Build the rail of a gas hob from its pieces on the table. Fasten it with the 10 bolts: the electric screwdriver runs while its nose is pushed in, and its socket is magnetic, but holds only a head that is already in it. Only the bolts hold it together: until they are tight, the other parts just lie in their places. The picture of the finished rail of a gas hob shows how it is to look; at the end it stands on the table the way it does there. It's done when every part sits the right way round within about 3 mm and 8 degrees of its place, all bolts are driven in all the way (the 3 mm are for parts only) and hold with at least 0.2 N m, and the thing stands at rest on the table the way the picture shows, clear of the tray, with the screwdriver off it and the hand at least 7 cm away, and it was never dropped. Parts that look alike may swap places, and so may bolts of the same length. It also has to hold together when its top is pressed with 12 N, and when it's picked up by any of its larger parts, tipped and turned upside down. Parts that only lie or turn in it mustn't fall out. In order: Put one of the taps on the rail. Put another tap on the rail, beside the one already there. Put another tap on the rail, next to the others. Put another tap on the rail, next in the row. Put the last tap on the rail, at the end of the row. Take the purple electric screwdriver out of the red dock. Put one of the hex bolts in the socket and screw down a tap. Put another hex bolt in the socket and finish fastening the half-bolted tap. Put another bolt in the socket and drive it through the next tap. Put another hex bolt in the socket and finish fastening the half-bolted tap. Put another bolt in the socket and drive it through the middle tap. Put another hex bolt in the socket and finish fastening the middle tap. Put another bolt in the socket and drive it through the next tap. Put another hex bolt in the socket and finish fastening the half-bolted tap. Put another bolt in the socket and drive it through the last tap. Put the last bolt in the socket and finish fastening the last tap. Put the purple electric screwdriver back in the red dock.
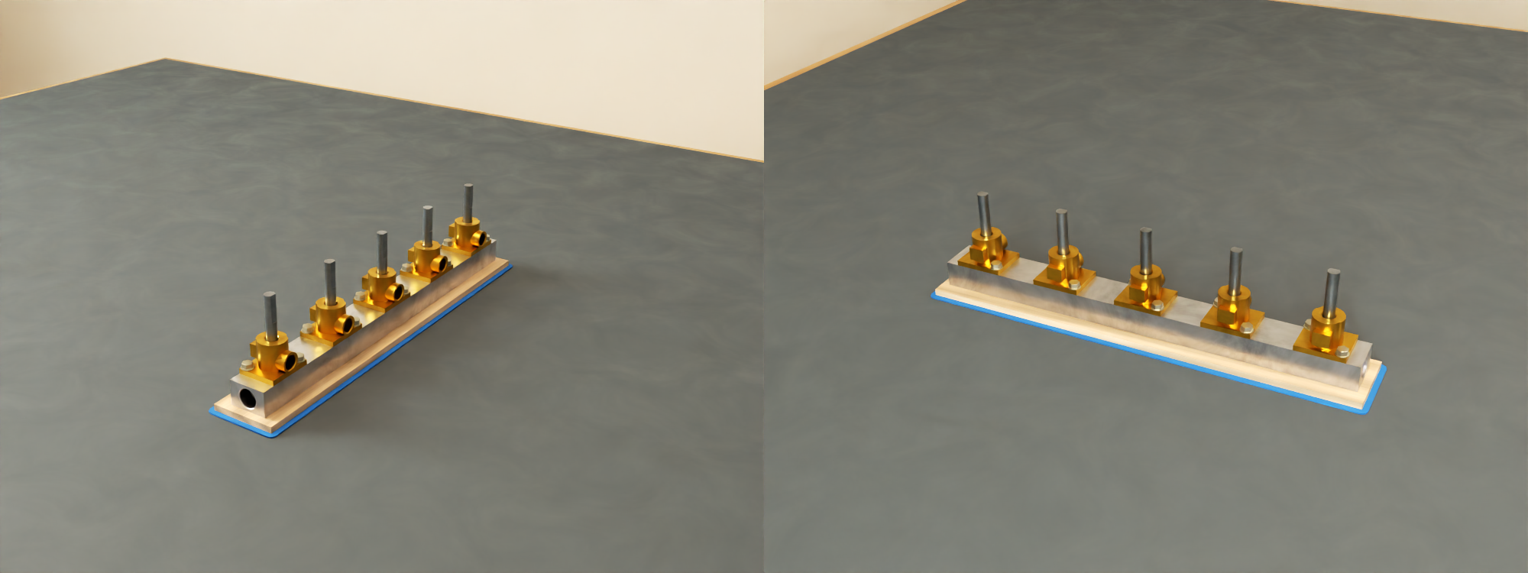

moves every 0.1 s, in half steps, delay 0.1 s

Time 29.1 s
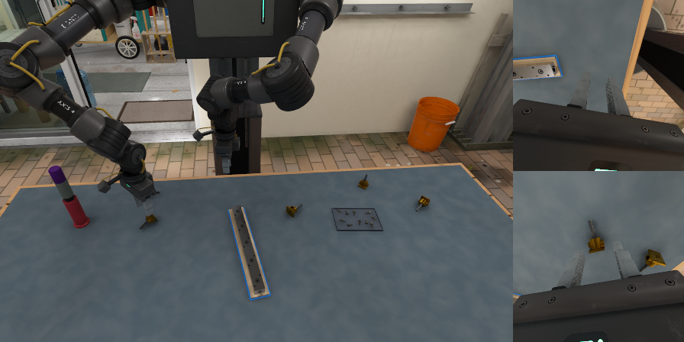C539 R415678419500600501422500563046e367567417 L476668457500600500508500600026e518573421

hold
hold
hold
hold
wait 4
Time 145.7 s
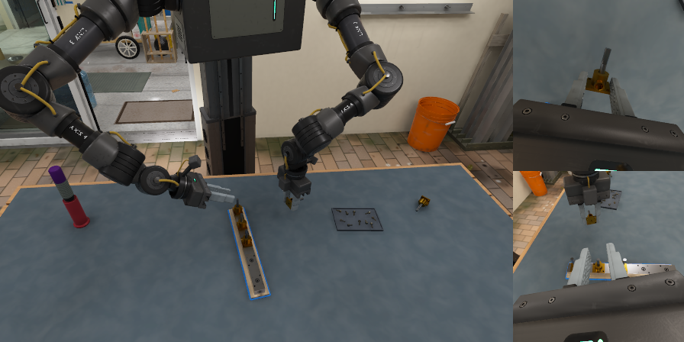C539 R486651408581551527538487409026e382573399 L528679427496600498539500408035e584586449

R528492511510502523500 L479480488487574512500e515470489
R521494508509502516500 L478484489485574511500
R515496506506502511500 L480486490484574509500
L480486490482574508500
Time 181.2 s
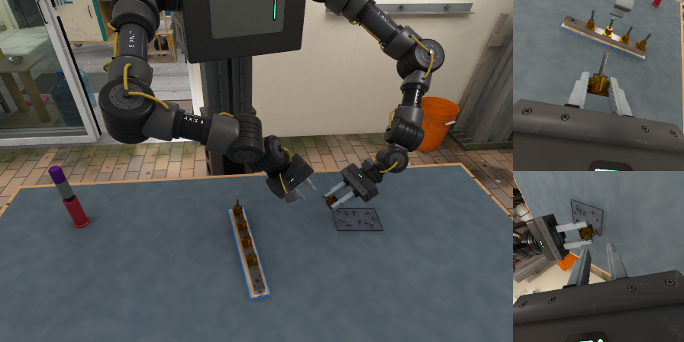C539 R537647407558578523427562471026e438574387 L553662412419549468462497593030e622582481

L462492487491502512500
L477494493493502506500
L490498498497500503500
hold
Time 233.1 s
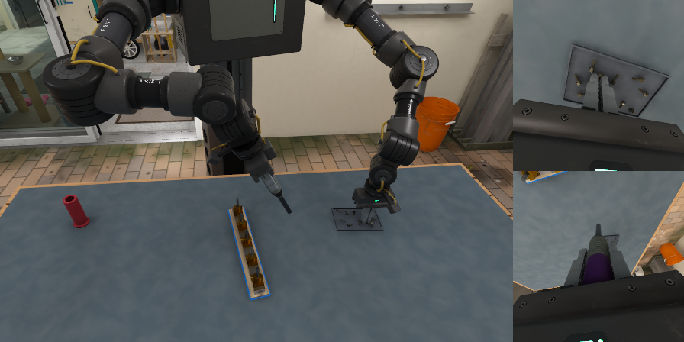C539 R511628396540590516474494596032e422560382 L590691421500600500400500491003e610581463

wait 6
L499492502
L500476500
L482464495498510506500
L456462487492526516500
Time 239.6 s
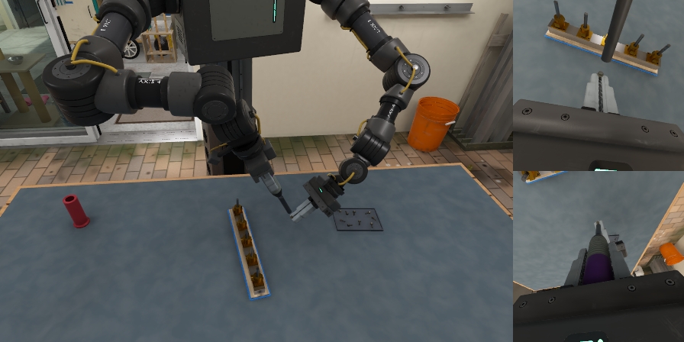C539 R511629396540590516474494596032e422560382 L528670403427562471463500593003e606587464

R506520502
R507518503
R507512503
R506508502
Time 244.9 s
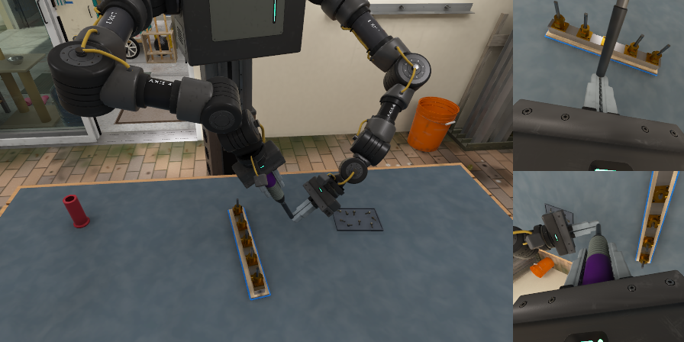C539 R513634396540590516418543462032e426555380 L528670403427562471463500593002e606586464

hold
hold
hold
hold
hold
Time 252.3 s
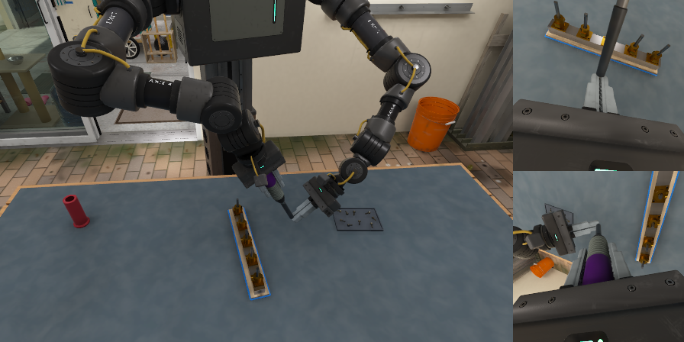C539 R513634396540590516418543462032e426555380 L528670403427562471463500593002e606586464

hold
L500500500
hold
R494488500500502500500 L509496504
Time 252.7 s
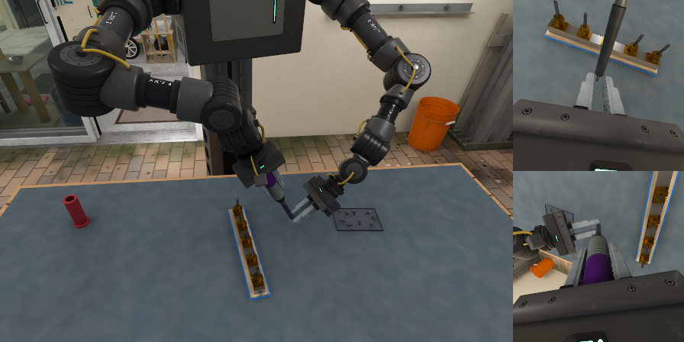C539 R513634396540590516418543462032e426555380 L528670403427562471463500593016e606586464

R487476499502504501500 L524490509500500500496
R480474512506520507500 L543488517513490501500
R476482529513538516500 L555492523530476501500
R473492543517554524500 L557500524545464500500
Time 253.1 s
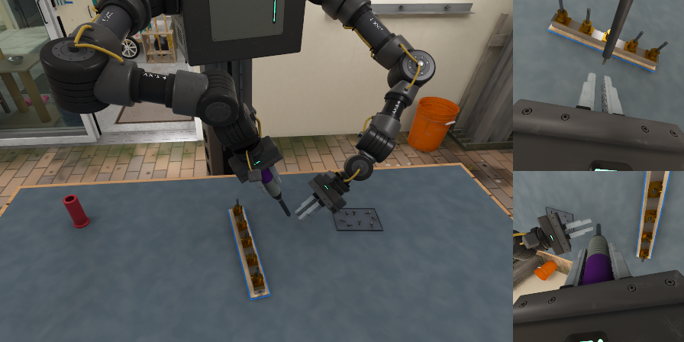C539 R510631397538591515414541471032e424553380 L533668405428563472459495591012e610585466

R471498549518562526500e524490499 L552504522552456499500
R470500551516566525500 L547508518555452497500
R469500552514568525500 L549510519555448497500
R469500552512568524500 L546510520552446499500
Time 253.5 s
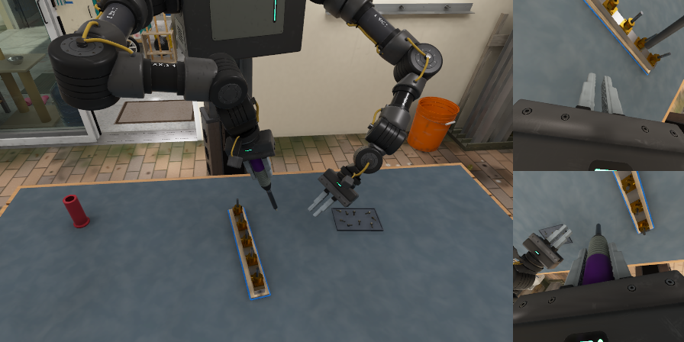C539 R504631407528595511405527514032e428551380 L544669409437573475435467568012e615582470

R471500553510568523500e548486499 L548510521551444496500
R471500553508570523500e558466499 L550508519549444495500
R473500554508570523500e568448501 L550508519547442495500
R472498551507572522500e573450507 L549508519543440493500
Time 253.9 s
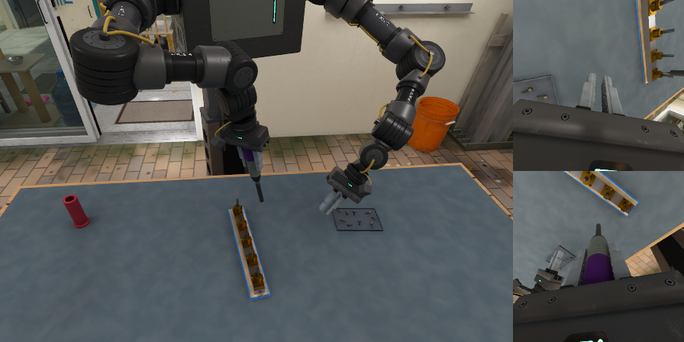C539 R498631417517598506419510558032e437549379 L553671413447582479416452524012e618581472

R470498551503570520500e577450511 L549510519542440492500
R469502548499568519500e578462515 L547510518540438492500
R472504545498564516500 L547508518537436493500
R478514534499552513500 L547506518535434492500
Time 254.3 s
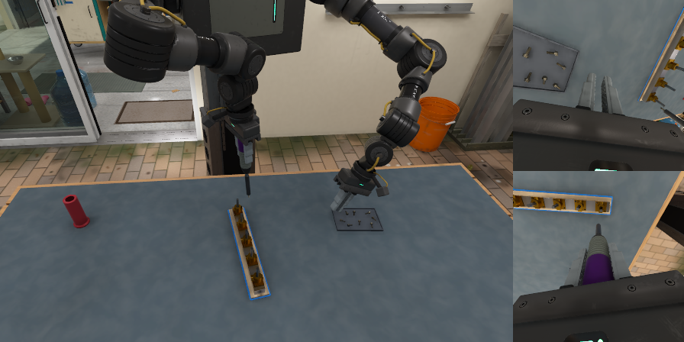C539 R493631426505600501453501588032e452540381 L563673417459590484414456474012e619580474

R480532524501538509500 L550510521534434490500
R486534508500522506500e517528506 L549506519530434488500
R492530499 L549506519528432487500e506500500
R499518497 L548508521527432487500
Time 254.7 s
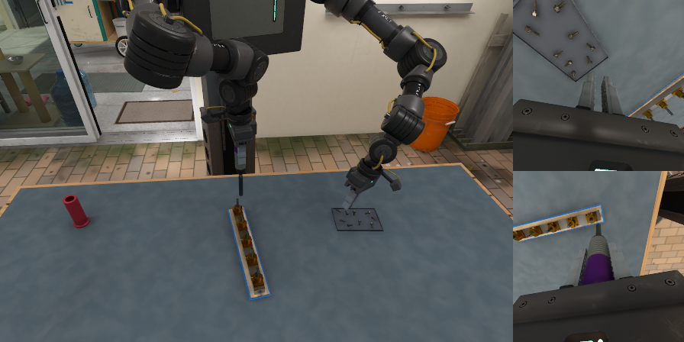C539 R489638430499600500475499597032e459544384 L574675421474596489438475426012e620581476

L551504518525430486500
L547510522523430485500
L549506519519430484500
L547508518517432483500
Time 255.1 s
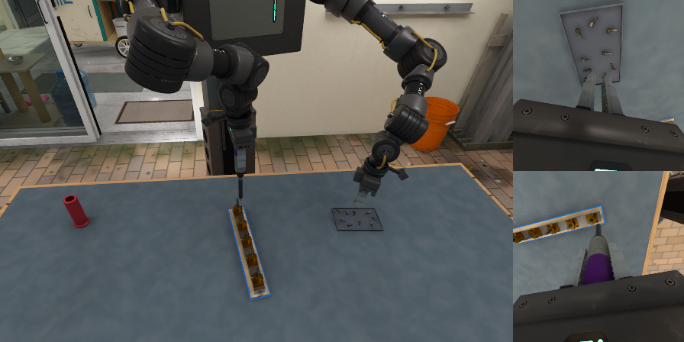C539 R489639430500600500475500597032e459545384 L582676424486599494473490404012e620580476

L545508517513436483500
L538516517510444485500
L531526514507454488500
L521530508505470491500
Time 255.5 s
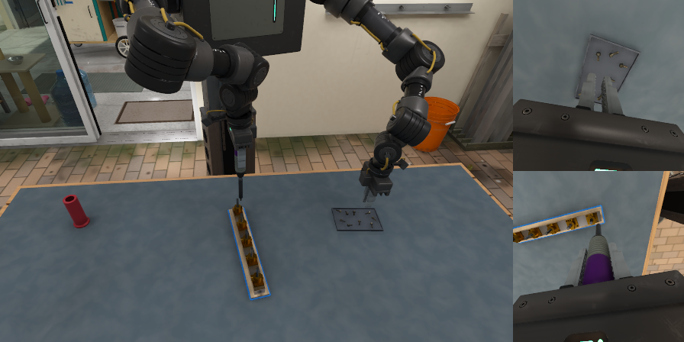C539 R489639430500600500475500597032e459545384 L591679428498600499517500401012e619583476

L509528504501486496500
L502520501
hold
hold
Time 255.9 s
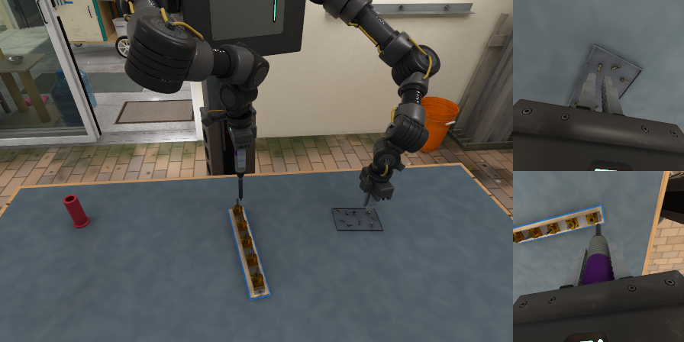C539 R489639430500600500475500597032e459545384 L593683428500600500523500403012e617585476

hold
hold
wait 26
R498506499
R496520499
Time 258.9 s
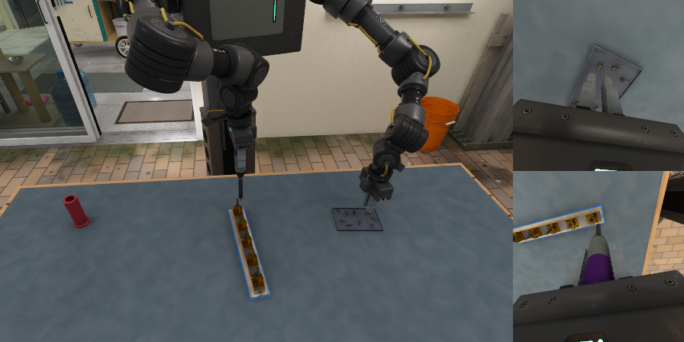C539 R489639430500600500475500597032e459545384 L593683428500600500523500403012e617585476

R496528499
R496526499
R498518499
R498510499
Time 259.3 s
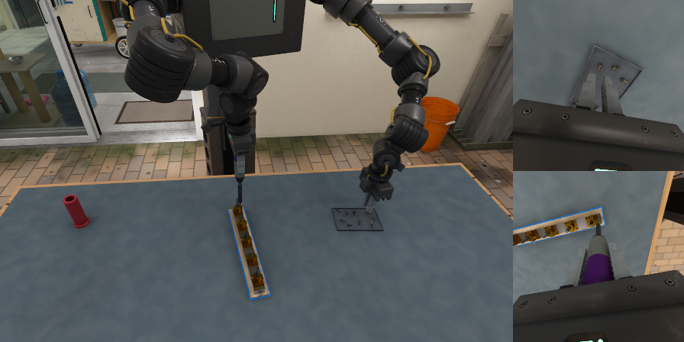C539 R488644430499600500475499597032e458550384 L593683428500600500523500403012e617585476

R499506502
R499504502
R499504502
hold
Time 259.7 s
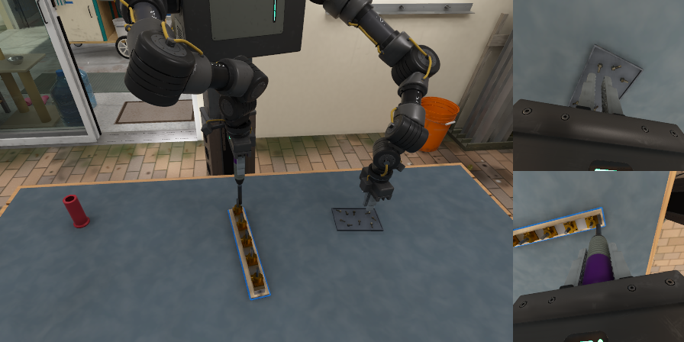C539 R488646430500600500475500597032e457552384 L593683428500600500523500403012e617585476

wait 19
R498500499 L500510500500496500500
R497498497 L500520500500494500500
R494498498 L500526500500492500500
L500524500500494500500
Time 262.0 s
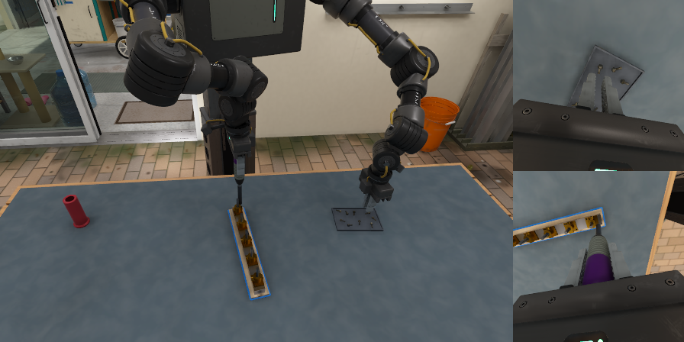C539 R488646430500600500475499597032e457552384 L593685428500600500525500403012e616586476

R498498499 L500522500
R501498496 L500518500
R505500498 L500514500
R506500502 L500512500
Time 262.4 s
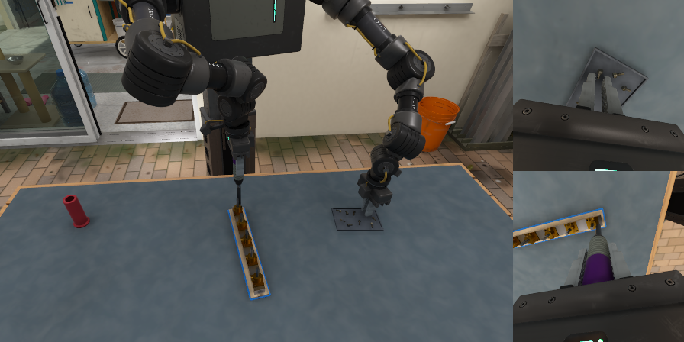C539 R488646429500600501475499597032e456551384 L593690428500600500527500404012e614588476

R500500504 L500508500
R495500502
R494498498
R500498496
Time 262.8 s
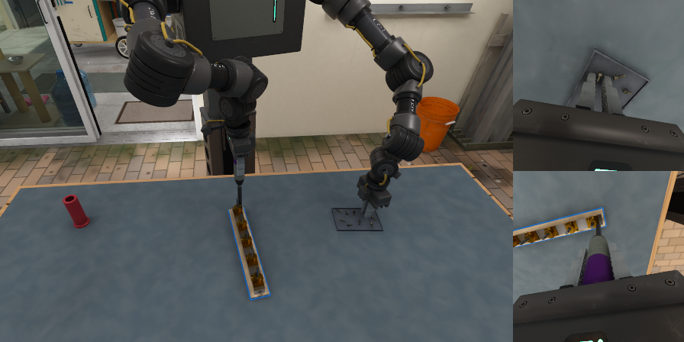C539 R488646429500600500475500597032e457552384 L593691428500600500527500404012e614589476

R503498499
R505498504
R500498506
R494498504
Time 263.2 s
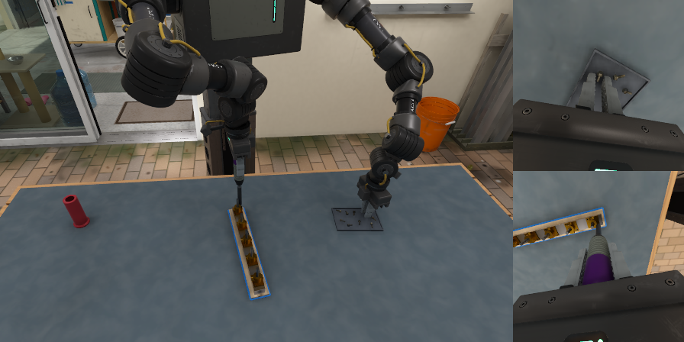C539 R488646429500600500475499597032e457552384 L593691428500600500527500404012e614589476

R494498498
R498500493
R503500497
R505500504
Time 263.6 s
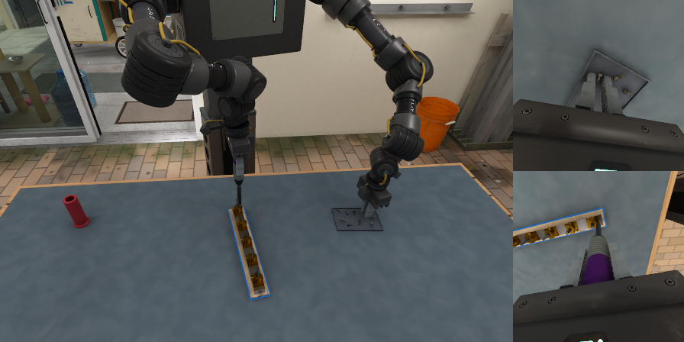C539 R488646429500600501475499597032e456552384 L593691428500600500527500404012e614589476

R500500506
R494500504
hold
R499498497
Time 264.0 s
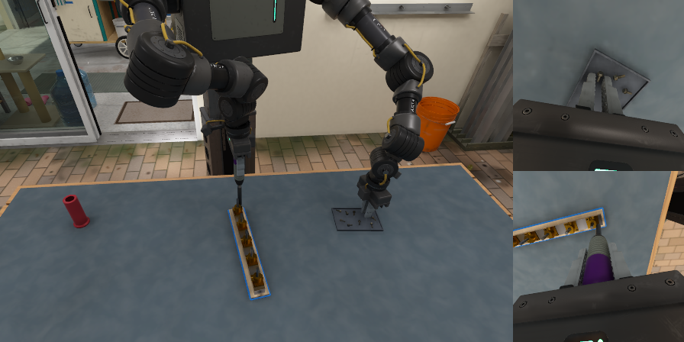C539 R488646430500600500475500597032e456552384 L593691428500600500527500404012e614589476

hold
R503498499
hold
hold
